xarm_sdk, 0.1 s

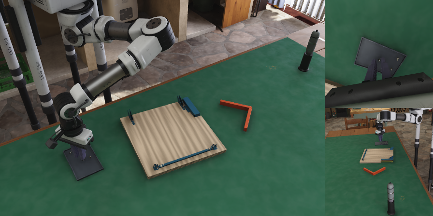R 530 -264 42, 0 0 -100, -94 -35 0, 13. Base. Camera 1219 -586 896, -51 54 -67, 73 69 0
arm.set_servo_cartesian([529.8, -264.4, 41.5, -179.9, 0.1, -69.7])
arm.set_gripper_position(102)
base.move(0.0, 0.0, 0.0)

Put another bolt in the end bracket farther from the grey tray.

arm.set_servo_cartesian([533.6, -263.2, 54.8, -179.9, 0.3, -70.5])
arm.set_gripper_position(133)
